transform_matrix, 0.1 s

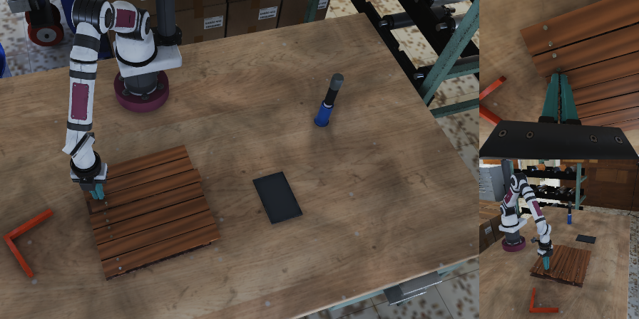R 362 -196 59, 0 1 -100, 33 95 1, 3. Camera 1003 -117 1210, -47 24 -85, 32 94 8
matrix: -0.945 0.327 -0.001 0.362 0.327 0.945 0.008 -0.196 0.003 0.007 -1.000 0.059; gripper: 0.003

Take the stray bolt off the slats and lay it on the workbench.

matrix: -0.945 0.327 -0.002 0.363 0.327 0.945 0.007 -0.197 0.004 0.006 -1.000 0.061
